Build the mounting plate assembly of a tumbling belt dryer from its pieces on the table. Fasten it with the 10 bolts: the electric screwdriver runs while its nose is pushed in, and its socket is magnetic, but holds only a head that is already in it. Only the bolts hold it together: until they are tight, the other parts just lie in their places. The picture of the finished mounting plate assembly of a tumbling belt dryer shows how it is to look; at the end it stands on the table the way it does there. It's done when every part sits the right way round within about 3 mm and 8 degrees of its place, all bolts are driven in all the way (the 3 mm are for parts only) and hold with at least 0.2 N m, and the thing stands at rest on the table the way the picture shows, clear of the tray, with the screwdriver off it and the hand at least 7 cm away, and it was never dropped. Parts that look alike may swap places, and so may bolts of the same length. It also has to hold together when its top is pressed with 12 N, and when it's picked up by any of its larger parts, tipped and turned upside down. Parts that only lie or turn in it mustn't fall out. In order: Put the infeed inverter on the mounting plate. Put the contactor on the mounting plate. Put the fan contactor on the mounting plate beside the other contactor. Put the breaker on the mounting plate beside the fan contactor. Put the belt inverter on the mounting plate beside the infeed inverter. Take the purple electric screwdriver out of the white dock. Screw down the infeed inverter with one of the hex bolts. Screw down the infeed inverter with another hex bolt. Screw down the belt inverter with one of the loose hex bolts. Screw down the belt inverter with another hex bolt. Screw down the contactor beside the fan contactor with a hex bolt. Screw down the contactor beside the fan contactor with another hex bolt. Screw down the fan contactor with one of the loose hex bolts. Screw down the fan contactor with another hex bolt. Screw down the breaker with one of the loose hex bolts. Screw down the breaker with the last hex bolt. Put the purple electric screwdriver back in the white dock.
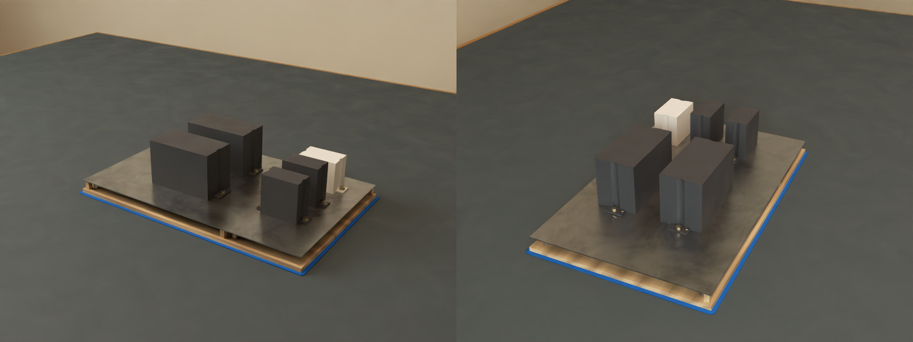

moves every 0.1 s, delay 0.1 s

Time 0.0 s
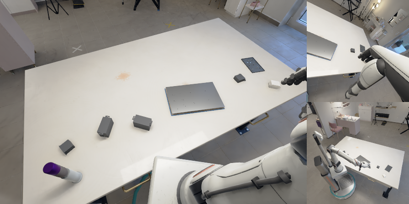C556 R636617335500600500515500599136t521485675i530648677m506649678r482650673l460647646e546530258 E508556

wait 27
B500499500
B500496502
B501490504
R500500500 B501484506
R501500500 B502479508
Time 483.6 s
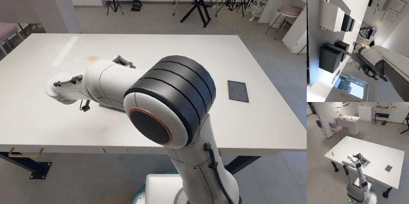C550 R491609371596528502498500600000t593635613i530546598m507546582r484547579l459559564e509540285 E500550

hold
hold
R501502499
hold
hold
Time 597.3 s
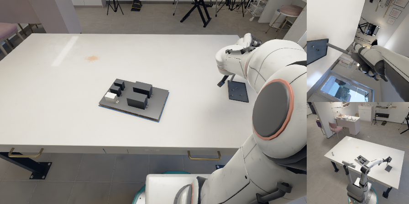C550 R629601400594531511488501599000t593635613i530546598m508545582r483546576l459559563e545531273 E500550

R522511501
R510512501
R501511500
R500507500
R500503500
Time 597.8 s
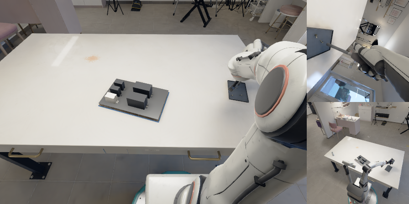C550 R637608400594531511488501599000t593635613i530546598m508545582r483546576l459559563e548532277 E500550

hold
R500499499500499501500
hold
hold
hold
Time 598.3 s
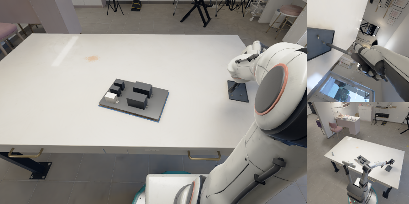C550 R637609400594531512487501599000t593635613i530546598m508545582r483546576l459559563e548532277 E500550

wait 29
R500500499
R500501499
R500503499
R500504499
R501503499
R501501499
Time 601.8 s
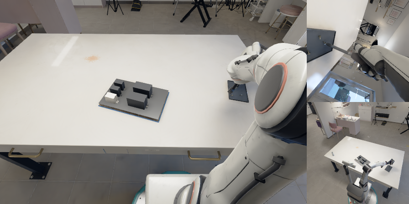C550 R637610401594531512487501599000t593635613i530546598m508545582r483546576l459559563e548532278 E500550

hold
R499500499
hold
R500500499
R500500499
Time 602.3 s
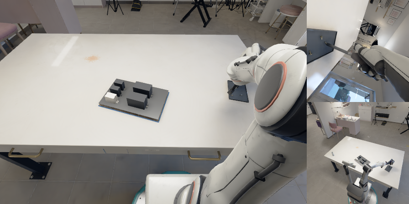C550 R637611400594531512487501599000t593635613i530546598m508545582r483546576l459559563e549532279 E500550

hold
R500500499
hold
R500499499
hold
hold
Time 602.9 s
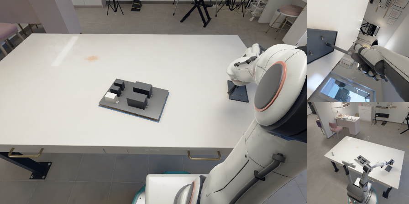C550 R637612400594532512487501599000t593635613i530546598m508545582r483546576l459559563e549532279 E500550

hold
hold
hold
hold
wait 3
R499499499500502500500
